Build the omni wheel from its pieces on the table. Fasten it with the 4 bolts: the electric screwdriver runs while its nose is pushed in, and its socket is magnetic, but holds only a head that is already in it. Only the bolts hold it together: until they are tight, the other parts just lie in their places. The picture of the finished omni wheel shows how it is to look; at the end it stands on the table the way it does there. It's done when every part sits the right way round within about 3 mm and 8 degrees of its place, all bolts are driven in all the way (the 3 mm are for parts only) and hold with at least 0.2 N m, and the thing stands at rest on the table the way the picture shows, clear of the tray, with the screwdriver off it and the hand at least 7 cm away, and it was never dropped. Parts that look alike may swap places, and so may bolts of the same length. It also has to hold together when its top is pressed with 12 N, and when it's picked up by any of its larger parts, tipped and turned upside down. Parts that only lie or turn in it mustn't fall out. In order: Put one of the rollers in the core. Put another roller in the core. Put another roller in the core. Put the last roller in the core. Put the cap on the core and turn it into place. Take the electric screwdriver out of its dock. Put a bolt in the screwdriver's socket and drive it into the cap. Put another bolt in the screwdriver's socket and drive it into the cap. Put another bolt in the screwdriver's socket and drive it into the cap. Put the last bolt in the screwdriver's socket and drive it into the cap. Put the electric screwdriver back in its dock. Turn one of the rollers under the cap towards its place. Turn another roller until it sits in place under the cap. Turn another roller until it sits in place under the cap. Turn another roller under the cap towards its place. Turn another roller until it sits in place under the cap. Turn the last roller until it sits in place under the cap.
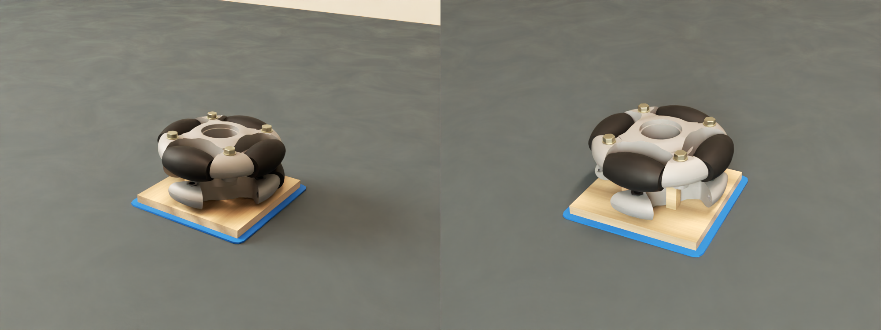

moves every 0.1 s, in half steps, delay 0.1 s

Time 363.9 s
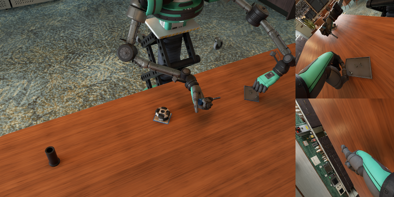C545 R577730474564459435491580441000t565595580i522546578m505544577r489541574l470552579e476717552 L653754519500600501590500543000t518459603i520447603m506457571r490460563l479461557e657685605

L510502503498434500500t501490495i501508497m500500497r500500497
L510504503498434500500i502509496m500500497r500500497l500500498
L510504503498434500500t502483488i503516490m500500497l500500498
L510506503498436500500t503483489i502516490m500500497r500499497l500500498e516484542
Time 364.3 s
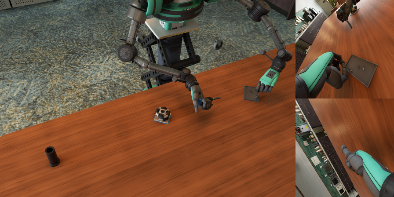C545 R577730474564459435491580441000t565595580i522546578m505544577r489541574l470552579e476717552 L656755520500600500560500580000t518458604i520447605m506456567r490460559l479460554e661685618

L510510501500442500500t504481487i504518489m500500497l500499498
L508516501500452500500t504479485i504519487m500499498
L502526502500474500500t504478483i504520485m500499498r499499499l500499499
L500528500i505520484m500499499r499499499l500499499
